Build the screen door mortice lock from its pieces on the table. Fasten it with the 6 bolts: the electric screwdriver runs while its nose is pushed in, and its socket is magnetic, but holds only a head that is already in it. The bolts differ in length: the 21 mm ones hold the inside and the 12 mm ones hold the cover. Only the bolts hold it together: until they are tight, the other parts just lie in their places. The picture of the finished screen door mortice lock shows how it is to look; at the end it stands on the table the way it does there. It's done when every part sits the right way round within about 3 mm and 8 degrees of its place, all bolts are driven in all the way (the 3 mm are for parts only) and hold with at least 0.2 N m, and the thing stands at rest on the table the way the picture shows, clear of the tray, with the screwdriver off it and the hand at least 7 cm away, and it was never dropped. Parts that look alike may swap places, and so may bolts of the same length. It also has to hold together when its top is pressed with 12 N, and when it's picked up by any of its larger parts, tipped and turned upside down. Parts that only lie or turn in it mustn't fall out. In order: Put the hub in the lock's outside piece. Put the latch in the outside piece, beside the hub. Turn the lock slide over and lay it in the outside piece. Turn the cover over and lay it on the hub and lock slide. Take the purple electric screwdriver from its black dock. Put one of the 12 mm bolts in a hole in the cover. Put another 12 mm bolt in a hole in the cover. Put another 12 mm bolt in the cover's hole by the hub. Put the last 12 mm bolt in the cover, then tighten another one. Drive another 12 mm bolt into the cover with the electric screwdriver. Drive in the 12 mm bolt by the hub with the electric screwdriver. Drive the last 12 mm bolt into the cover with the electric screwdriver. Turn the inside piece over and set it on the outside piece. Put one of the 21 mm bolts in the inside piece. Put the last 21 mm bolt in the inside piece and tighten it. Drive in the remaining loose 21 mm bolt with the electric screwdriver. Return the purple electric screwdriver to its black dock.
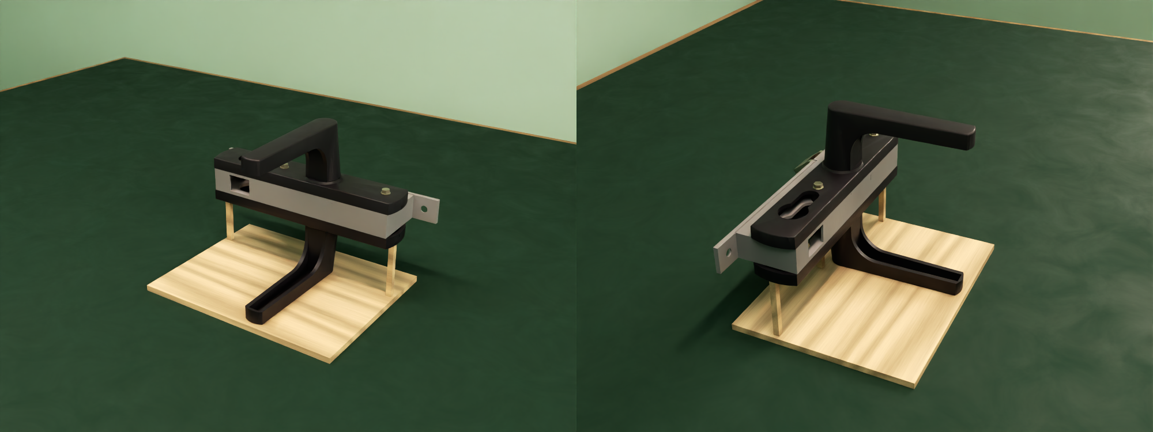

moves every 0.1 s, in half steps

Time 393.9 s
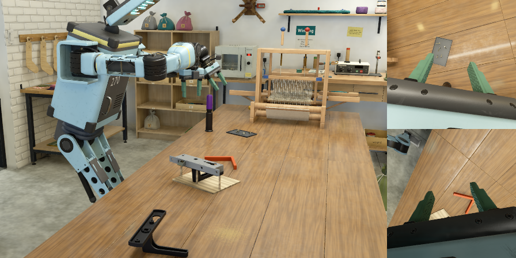C514 R500595775501600500586499552070e462553707 L540595848556582486439529426067e465577911

B500538500
R500500500 B500539500
B500540500
B500541500
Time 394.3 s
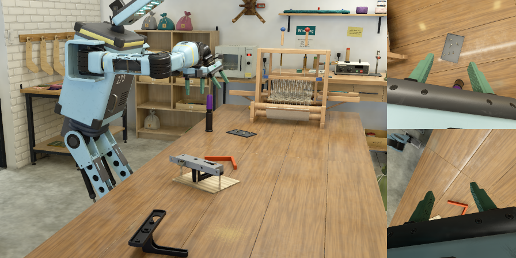C514 R504595792501600500586499552070e466553723 L544595864556582486439529426067e469577927

B500541500
B500541500
B500541500
B500540500
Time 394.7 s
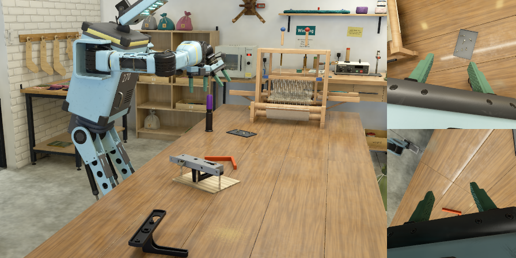C514 R508595809501600500586499552070e470553741 L549595882556582486439529426067e473577944

B500540500
B500540500
B500540499
B500538499
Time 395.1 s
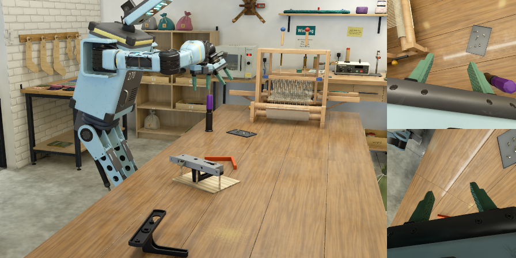C514 R512595826501600500586499552070e474553757 L553595898556582486439528426067e477577961

B500537500
B500537500
B500536500
B500534500
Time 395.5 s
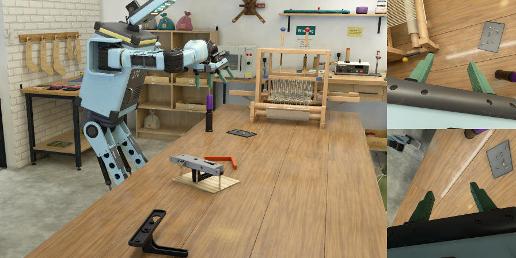C514 R516595841501600500586499552070e478553773 L556595914556582486439528426067e481577976

B500533500
B500532500
B500530500
B500528500
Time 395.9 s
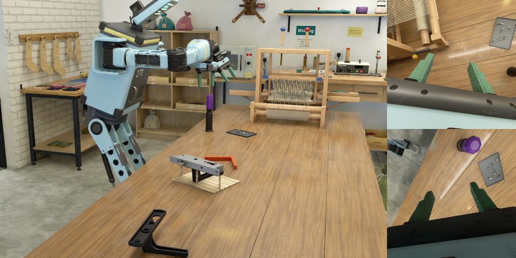C514 R519595854501600500586499552070e481553786 L560595927556582486439528426067e484577990

B500526500
B500525500
B500523500
B500521500
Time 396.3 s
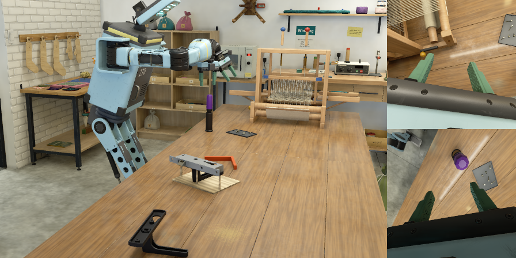C514 R522595864501600500586499552070e483553797 L562595937556582486439528426067e487577999

B500518500
B500516500
B500514500
B500512500
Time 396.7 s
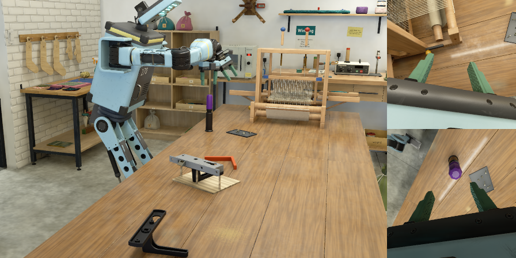C514 R523595871501600500586499552070e485553804 L564595943556582486439528426067e489577999

B500509500
B500507500
B500505500
hold
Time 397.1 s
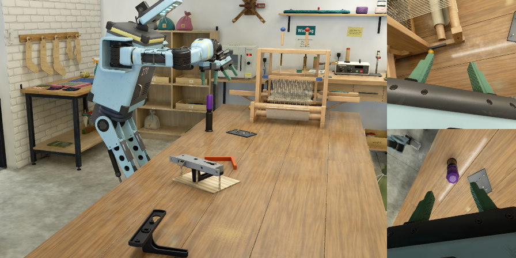C514 R524595873501600500586499552070e486553807 L564595946556582486439528426067e489577999

hold
hold
hold
hold
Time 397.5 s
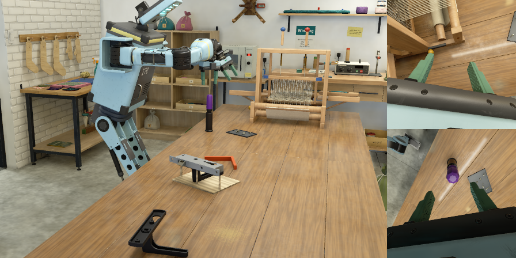C514 R524595873501600500586499552070e486553807 L564595946556582486439529426067e489577999

hold
hold
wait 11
R499504503
R500512504
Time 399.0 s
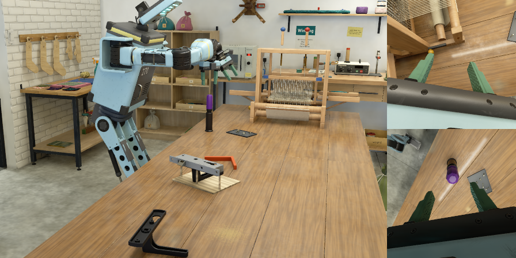C514 R524596874501600500586499552070e486554807 L564595946556582486439529426067e489577999

R500520507
R500524507
R501526506
R500524504
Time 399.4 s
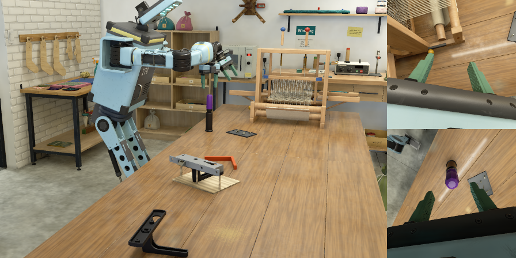C514 R524601875500600500586499552070e486556808 L564595946556582486439529426067e489577999

R499516503
R501510502
hold
hold
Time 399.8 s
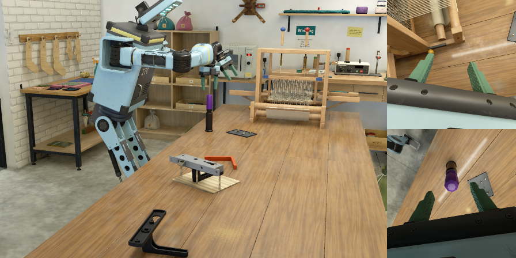C514 R524603875501600500586499552070e486557808 L564595946556582486439529426067e489577999

hold
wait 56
R500502500501498502482
R500504500501492502500
R500508500500486500500
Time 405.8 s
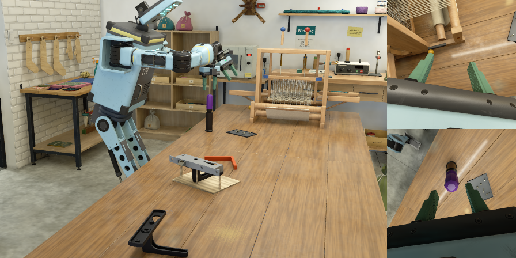C514 R524603875500600501584500555052e486558808 L564595946556582486439529426067e489577999

R501516497500478500500
R502524496501472502500
R502534496501472502500
R501542497500474500500
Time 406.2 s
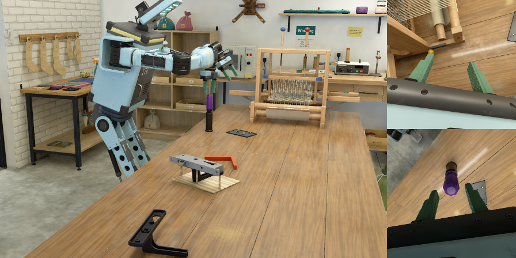C514 R524609875499600501571500570052e486560808 L564595946556582486439529426067e489577999

R501550497500480500500
R499556498500488500500
R499558498500494500500
R497554499
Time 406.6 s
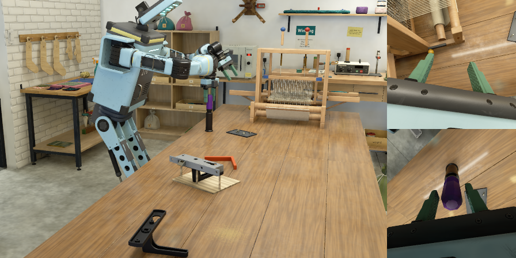C514 R524621874499600501565500576052e485566808 L564595946556582486439529426067e489577999

R498544501
R498534501
R501520502
R501510502
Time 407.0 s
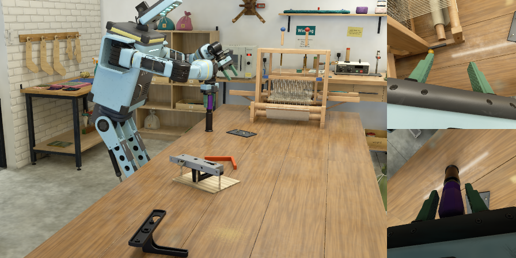C514 R524627874499600501565500576052e484569808 L564595946556582486439529426067e489577999

R500504500
hold
hold
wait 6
R500502500500500500460
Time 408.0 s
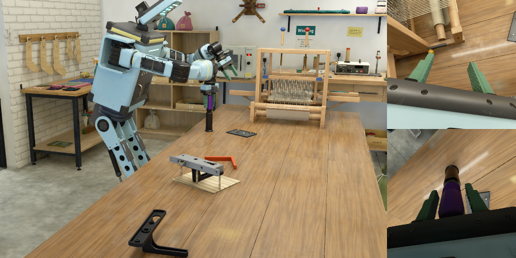C514 R524628874499600501565500576052e484570808 L564595946556582486439529426067e489577999

R500502500500500500460
R500500500500500500460
R500500500500500500466
hold
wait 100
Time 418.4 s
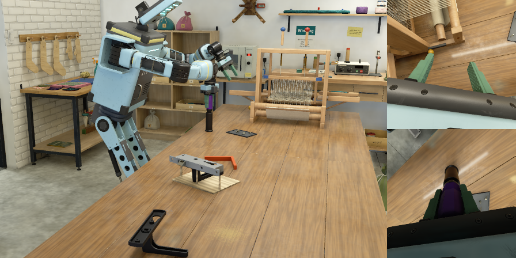C514 R524628874499600501565500576034e484570808 L564595946556582486439529426067e489577999

R500498500 L500498500500500500540
R500494500 L500490500500500500540
R500484500 L500478500500500500539
R500466500 L500458500
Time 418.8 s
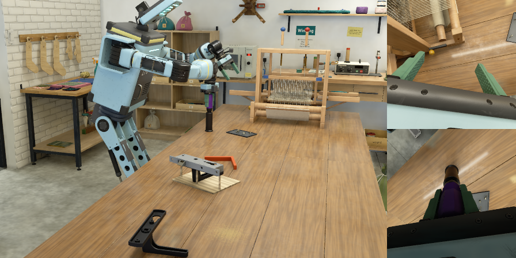C514 R524626874499600501565500576034e484569808 L564592946556582486439528426107e490576999

R502450499 L500440500
R502432499 L500424500
R500420500 L500416500
R500408500500502500500 L500410500
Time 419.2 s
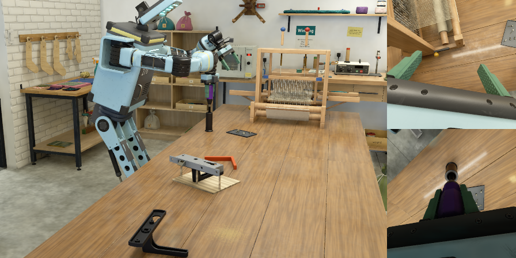C514 R524611874499600501565500576034e485562807 L564575946556582486439529426110e495571999

R500406496498504501500 L499410498
R500410484500510500500 L500418500
R499418468500518500500e495450475 L501432497e521462485
R497428448500530500500e487444459 L499450498
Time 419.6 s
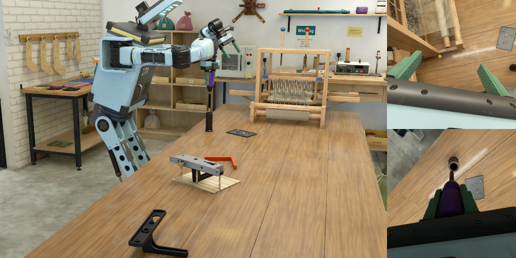C514 R524592869499600501573500569034e485552805 L565558946556582486439529426110e501563999

R496438435500542500500 L498468501e504472500
R494448420498552501500 L498484501
R495454410498556501500e464456433 L501490502e497484507
R495460405500560500500e458452430 L500496500
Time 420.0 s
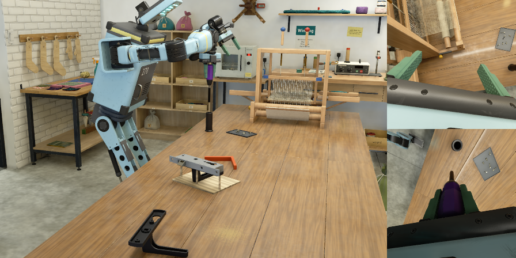C514 R523582852499600501593500536034e480543792 L564555946556582486439529426110e501559999

R495462405500562500500
R494466404498560501500
R495464403498560501500
R495466403500562500500
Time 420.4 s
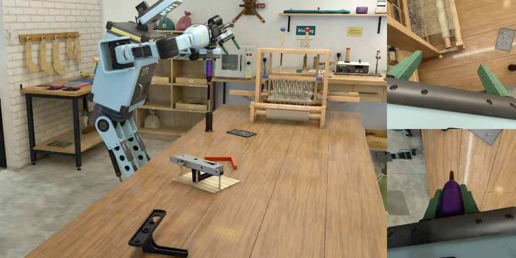C514 R522575831499600501600501490034e470538779 L564555946556582486439529426110e501558999

R495468403500562500500e450468451 L500500500
R497470402498562501500
R495472403497564499500e451478461
R494478401499564498500
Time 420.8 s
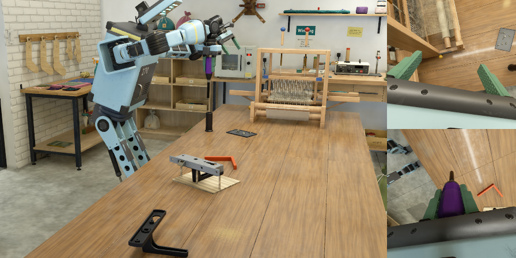C514 R521569810500600501584500446034e460533769 L564554946556582486439529426110e501558999

R493480399500562500500
R493488399499562503500
R495484403497562499500
R497488413499556498500
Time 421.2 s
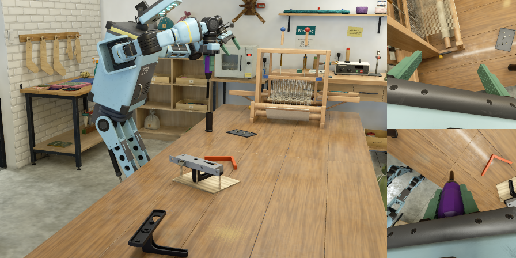C514 R520566788500600500551500414034e451533762 L564555946556582486439529426110e500558999

R496492428500548500500
R497494448498534501500
R497494467497520499500
R499496482499510498500
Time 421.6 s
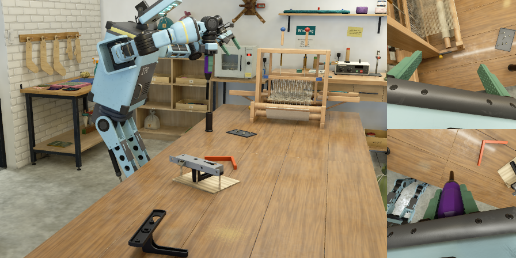C514 R519565778500600500530500405034e448533760 L564555946556582486439529426110e500558999

R499498491500506500500
hold
hold
hold
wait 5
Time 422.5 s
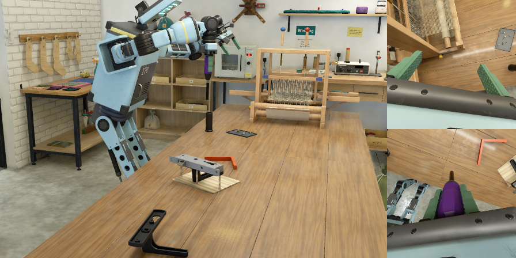C514 R519565777500600500528500404034e447533760 L564555946556582486439529426110e501558999

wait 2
B501499500
B501497500
B502494500
B503492500
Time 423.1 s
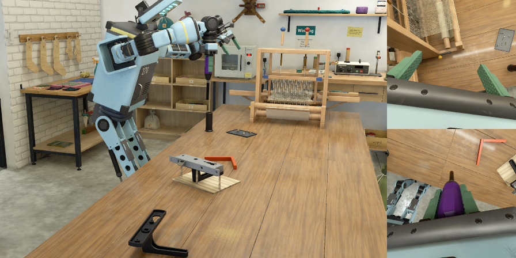C514 R519565775500600500528500404034e448533758 L565555944556582486439528426110e501558999

B504490500
B505488500
B506486500
B507484500
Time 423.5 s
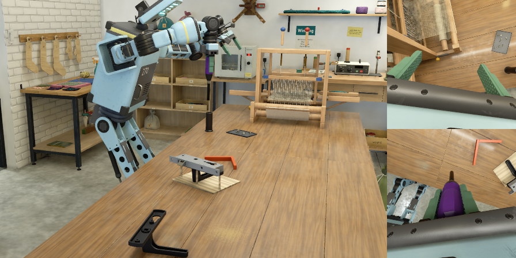C514 R520565770500600500528500404034e448533753 L565555938556582486439529426110e502558997

B508482500
B508480500
B509478500
B510476500
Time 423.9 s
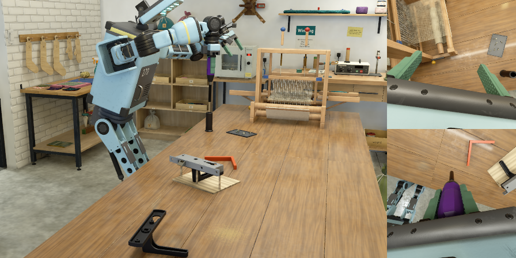C514 R522565760500600500528500404034e450533744 L567555929556582486439529426110e503558988

B511474500
B511472500
B512471500
B512469499
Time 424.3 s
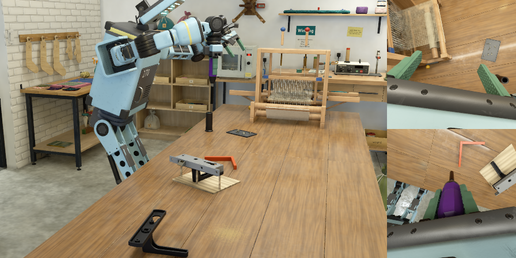C514 R524565747500600500528500404034e452533731 L569555916556582486439529426110e505558975

B513468499
B514467500
B514466500
B515464500
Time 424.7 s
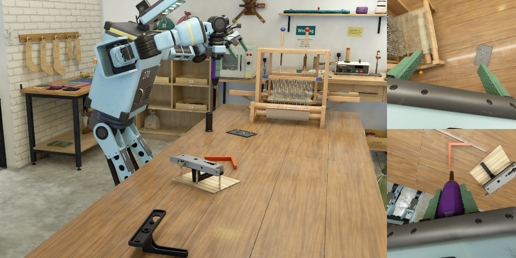C514 R526565731500600500528500404034e454533716 L571555900556582486439529426110e507558960

B515463500
B515462500
B516462500
B516461500
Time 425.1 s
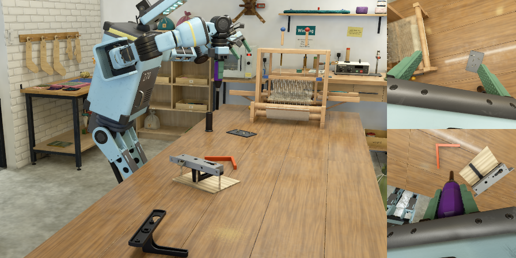C514 R528565714500600500528500404034e456533699 L574555882556582486439529426110e510558943

B516460500
B517459500
B517460500
B517459499
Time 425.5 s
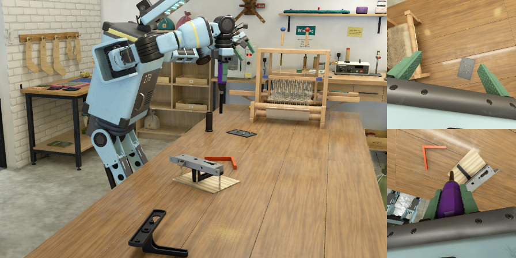C514 R531565695500600500528500404034e459533680 L577555863556582486439529426110e513558924

B517459499
B517459500
B517459500
B516460500
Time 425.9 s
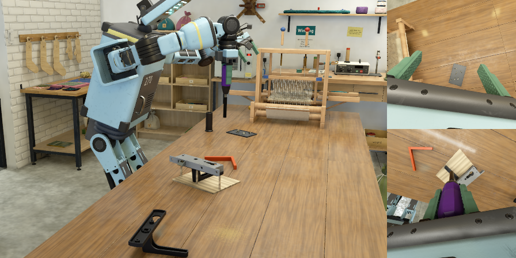C514 R534565676500600500528500404034e462533661 L580555844556582486439529426110e516558905

B516460500
B516461500
B517461500
B516461500
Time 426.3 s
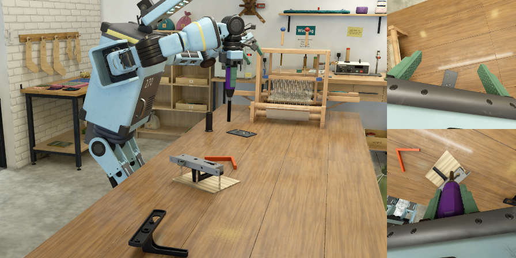C514 R537565658500600500528500404034e464533643 L582555826556582486439529426110e518558887

B515462500
B515464500
B515465500
B514466500
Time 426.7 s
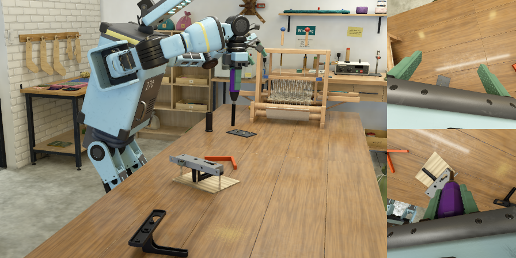C514 R539565641500600500528500404034e467533626 L585555810556582486439529426110e521558870

B514466499
B513468499
B512469500
B512471500
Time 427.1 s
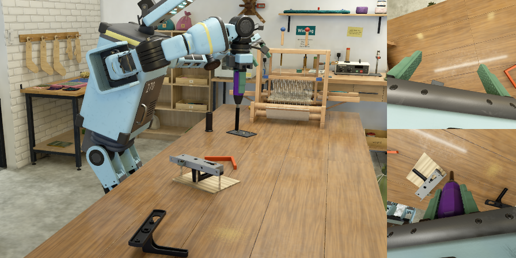C514 R541565626500600500528500404034e469533611 L587555794555582486439529426110e523558855

B512473500
B511475500
B509476500
B509478500
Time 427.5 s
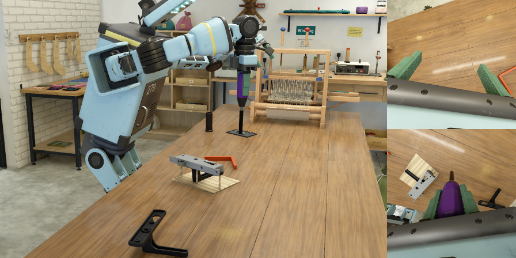C514 R543565614500600500528500404034e471533599 L589555783555582486439529426110e525558843

B508480500
B507482500
B506484500
B506486500
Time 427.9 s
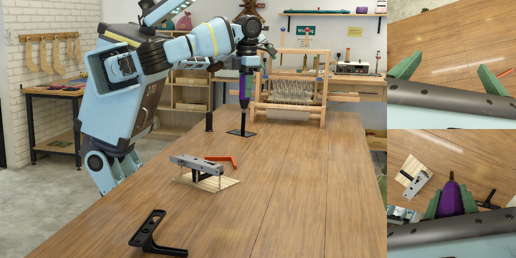C514 R544565606500600500528500404034e472533590 L590555775555582486439529426110e526558834

B505488500
B504491500
B503493500
B502495500
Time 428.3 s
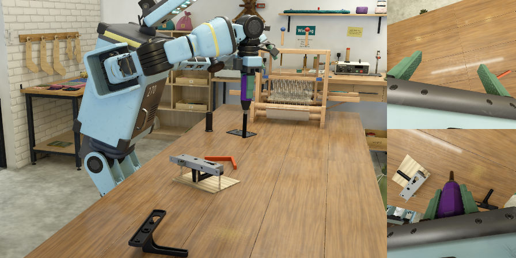C514 R545565602500600500528500404034e473533586 L591555771555582486439529426110e527558829

B502497500
hold
hold
hold
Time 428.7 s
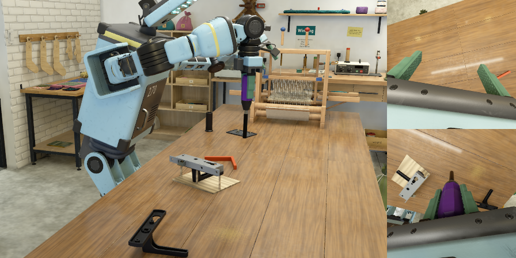C514 R545565602500600500528500404034e473533585 L591555770555582486439529426110e527558829

hold
hold
hold
hold
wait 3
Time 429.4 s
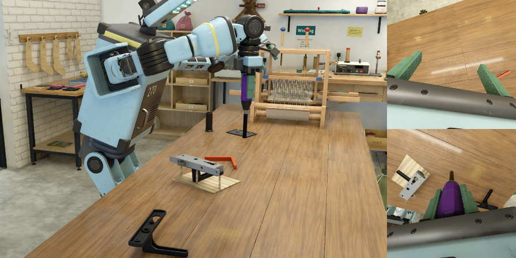C514 R545565602500600500528500404034e473533585 L591555770555582486439529426110e527558829

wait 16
L499504503
L497514511501500502500
L494526525503502505500
L492540537504504507500
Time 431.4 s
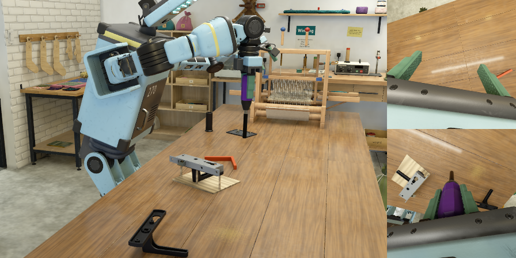C514 R545565602500600500528500404034e473533585 L590558773554583486438528427110e525559831

L489554548503504510500
L485568560504504511500
L484576568505504513500
L484578570506506515500
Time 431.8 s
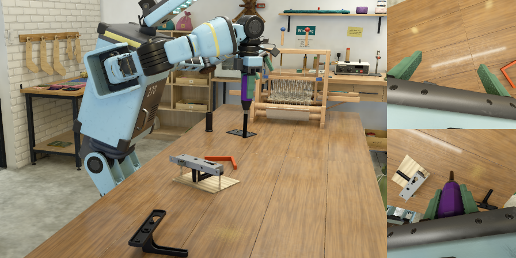C514 R545565602500600500528500404034e473533585 L588570783548587488434526429110e516562840

L485580572506506515500
L485578572508506514500
L484578570506506515500
L484578570505506513500
